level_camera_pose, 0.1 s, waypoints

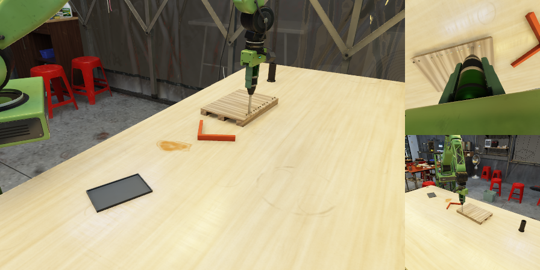R 186 365 1122, -1 100 0, -60 0 -80, 37. Base. Camera 506, 0 45 89, 100 0 0
R546591530499600500440500420037 B500500500

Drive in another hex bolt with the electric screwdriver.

R546592531499600500440499420000
